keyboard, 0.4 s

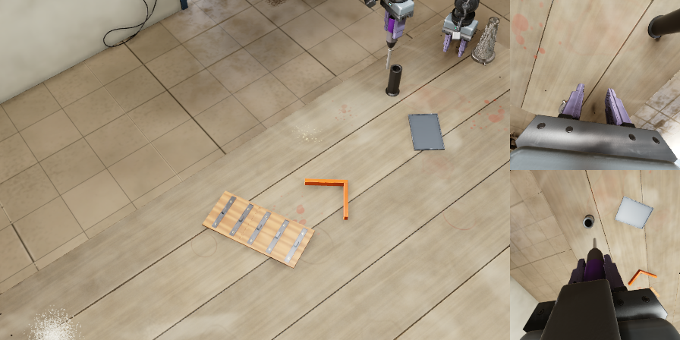R 329 1252 1385, 1 100 0, 46 0 -89, 34. L 559 1427 1469, 0 100 0, -84 0 55, 40. Base. Camera 1563, -6 81 58, 100 7 0

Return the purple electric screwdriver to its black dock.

R> d33 f5 w29 e1 x34
